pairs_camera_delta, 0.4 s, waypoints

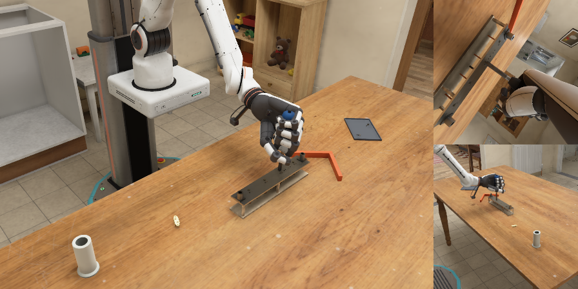R 162 35 978, -12 70 -71, 98 21 5, 0, tips 49 92 145, 29 59 90, 8 55 91, -14 51 84, -32 48 80. Base. Camera 717, 1 -84 -55

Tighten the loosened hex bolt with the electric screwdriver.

position x=-1 y=+3 z=+2 rotation rx=-0.7 ry=-0.3 rz=+0.3 thumb thumb_x=+0 thumb_y=+1 thumb_z=+0 index index_x=+0 index_y=+0 index_z=-6 middle middle_x=-1 middle_y=+11 middle_z=-4 ring ring_x=-1 ring_y=+10 ring_z=-4 little little_x=+0 little_y=+7 little_z=-9 | base forward=+0 left=+0 turn_left=+0.0
